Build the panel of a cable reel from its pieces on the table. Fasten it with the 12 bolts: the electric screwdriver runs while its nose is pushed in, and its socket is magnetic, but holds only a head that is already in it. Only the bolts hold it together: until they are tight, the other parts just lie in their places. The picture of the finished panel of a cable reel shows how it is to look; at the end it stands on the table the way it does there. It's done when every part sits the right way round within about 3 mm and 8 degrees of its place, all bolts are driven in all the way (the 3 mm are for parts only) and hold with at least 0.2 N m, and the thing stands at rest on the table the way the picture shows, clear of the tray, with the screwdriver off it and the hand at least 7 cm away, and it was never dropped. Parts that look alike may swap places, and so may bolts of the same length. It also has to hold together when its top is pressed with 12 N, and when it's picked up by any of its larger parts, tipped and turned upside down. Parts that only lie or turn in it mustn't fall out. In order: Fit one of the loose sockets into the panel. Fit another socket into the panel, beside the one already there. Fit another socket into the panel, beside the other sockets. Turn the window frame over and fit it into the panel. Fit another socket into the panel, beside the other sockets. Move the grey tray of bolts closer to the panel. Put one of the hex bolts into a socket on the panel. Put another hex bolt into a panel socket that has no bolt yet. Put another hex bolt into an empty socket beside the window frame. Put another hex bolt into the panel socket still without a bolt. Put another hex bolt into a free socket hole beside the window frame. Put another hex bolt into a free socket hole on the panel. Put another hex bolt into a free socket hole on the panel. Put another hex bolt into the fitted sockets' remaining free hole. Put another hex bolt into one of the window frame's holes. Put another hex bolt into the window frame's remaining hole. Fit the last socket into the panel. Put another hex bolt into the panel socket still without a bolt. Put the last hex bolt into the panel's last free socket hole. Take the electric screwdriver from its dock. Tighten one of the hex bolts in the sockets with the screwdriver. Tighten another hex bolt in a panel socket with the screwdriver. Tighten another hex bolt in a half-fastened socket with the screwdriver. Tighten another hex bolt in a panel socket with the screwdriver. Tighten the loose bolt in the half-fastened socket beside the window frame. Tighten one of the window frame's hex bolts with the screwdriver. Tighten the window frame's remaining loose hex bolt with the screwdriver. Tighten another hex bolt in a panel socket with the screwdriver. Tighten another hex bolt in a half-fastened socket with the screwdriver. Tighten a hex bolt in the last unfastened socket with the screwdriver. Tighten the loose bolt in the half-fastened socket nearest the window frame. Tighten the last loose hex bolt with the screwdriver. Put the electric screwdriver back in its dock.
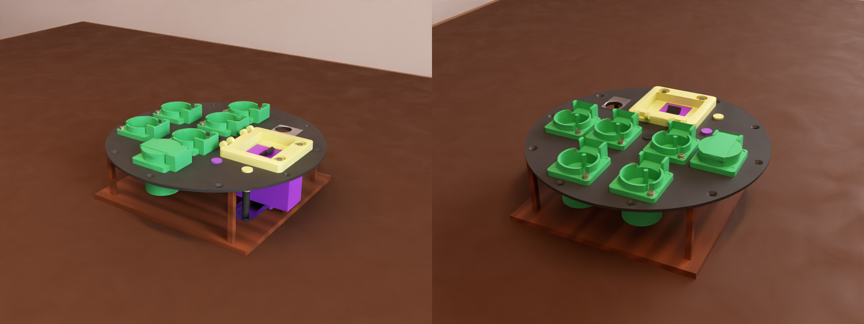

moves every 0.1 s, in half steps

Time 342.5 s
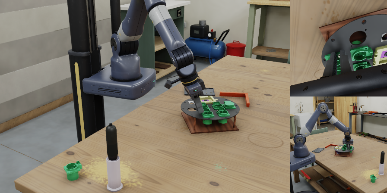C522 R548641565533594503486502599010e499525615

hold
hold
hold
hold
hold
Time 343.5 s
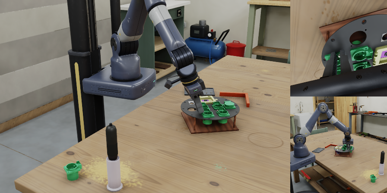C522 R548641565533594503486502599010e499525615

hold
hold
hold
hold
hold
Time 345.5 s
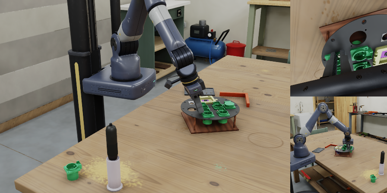C522 R548641565533594503486502599010e499525615

hold
hold
hold
hold
hold
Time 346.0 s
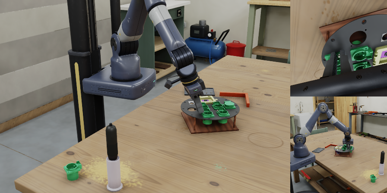C522 R548641565533594503486502599010e499525615

hold
hold
hold
hold
hold
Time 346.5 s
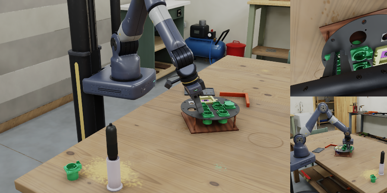C522 R548641565533594503486502599010e499525615

hold
hold
hold
hold
hold
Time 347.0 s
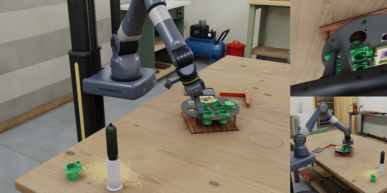C522 R548641565533594503486502599010e499525615

hold
hold
hold
R499494504
R501482514502498504500
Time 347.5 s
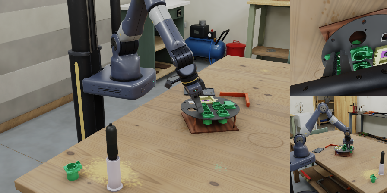C522 R548641565533594503486502599010e498525615

R503472531504494508503
R507474560507486516500
R509484586508480525500
R508494599508478531500
R507496603506474534500
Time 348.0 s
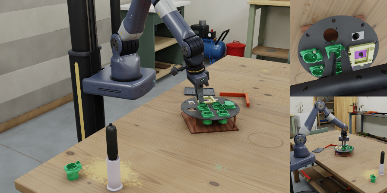C522 R549636583514598511473493596013e502520624

R507498600500472534500
R510498603497470534500
R510500600494470535500
R508500599490468536500
R509500594486466535500
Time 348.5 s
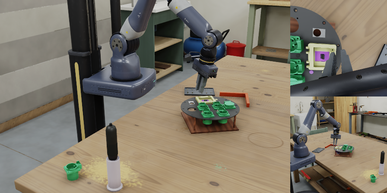C522 R552636610479598506451484586013e513519639

R509498594481464531500
R509498591478462529500
R509500589475462526500
R509502591471460525500
R506500589468460523500
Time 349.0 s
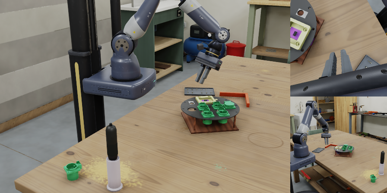C522 R555636635457586472427486567013e524522659

R506502589466458519500
R506504589464456514500
R506510586463456510500
R506522583461458506500
R506538573465462502500
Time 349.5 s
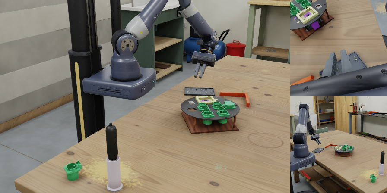C522 R557638659468562428407494536013e532532687

R505550559472468500500
R502558541483478499500
R500554521491488498500
R498544509497494497500
R497530503
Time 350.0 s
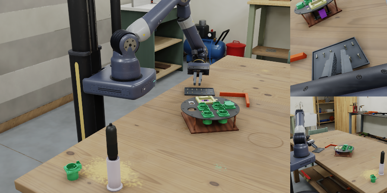C522 R558652669483549415402500519013e537546703

R498514499
hold
hold
hold
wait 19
R498500499
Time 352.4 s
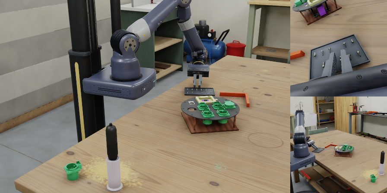C522 R558654669484550415402500519013e538548703

R499504502
R499508502500498500500
R498508499
R498508499
R498506499
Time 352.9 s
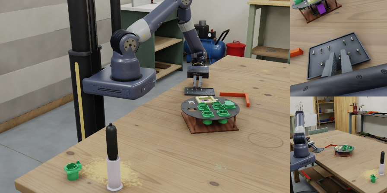C522 R558656670484550415402500518013e538549704

R498504499
R498502499
hold
hold
hold
R498500499
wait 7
R498498499500500500495
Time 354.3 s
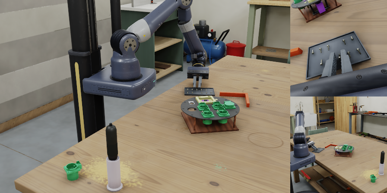C522 R558657670484550415402500518012e539550704

hold
R497500500500500500497
hold
R498500499
R498500499501500498497
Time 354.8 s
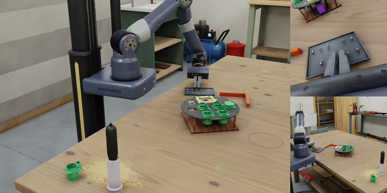C522 R558657670484550415402500518006e539550704

hold
hold
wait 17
R498490496
R498472490503502497500
R495458472509506486500
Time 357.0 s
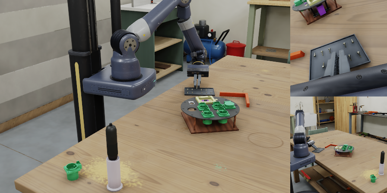C522 R558653668485552416402502519006e538547703

R491454448516510474500
R490460428521514466500
R489468417525516461500
R487474410526520459500
R485476409529522459500
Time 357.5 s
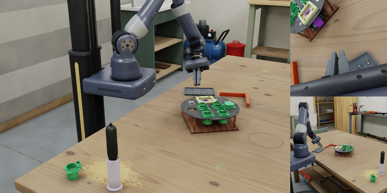C522 R555644647494572431412528537006e527526682

R485480412529522459500
R485480409531524460500
R485480409531526466500
R485480409533528467500
R487482413531528469500
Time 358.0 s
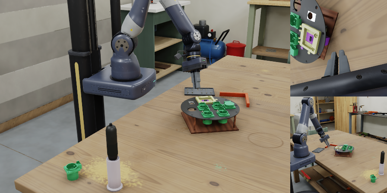C522 R551640623508590456437539567006e509513659

R487482416532528472500
R489484423531526476500
R491484427526522478500
R490486437524520481500
R490486437527520484500
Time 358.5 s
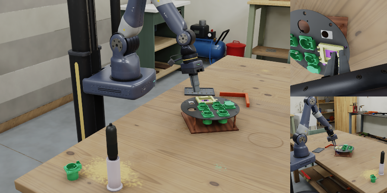C522 R548636603521595478462528588006e498510646

R491488433530522483500
R491492424533526483500
R491496427531526485500
R492502438529522488500
R493510452522516490500
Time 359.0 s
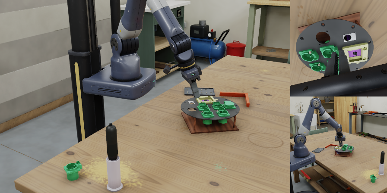C522 R546635584532595500485505599006e495515631

R495518472514510493500
R498516487
R498508496
R497502500500500500500
hold
hold
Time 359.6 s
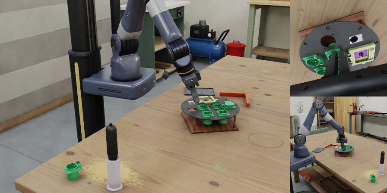C522 R546638582534594503488500599006e496518625

hold
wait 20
R500502500
R500506500500498500500
R498508499
R498508499500498500500
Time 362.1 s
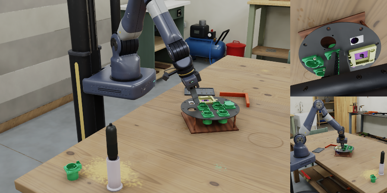C522 R546639582534594504487500599006e496518624

R500508500
R500508500
R499506502
R499504502
R499502502
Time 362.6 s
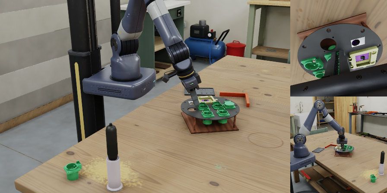C522 R546641582534594504487500599006e497519623

hold
R500502500
hold
hold
R499500502
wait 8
R498498499
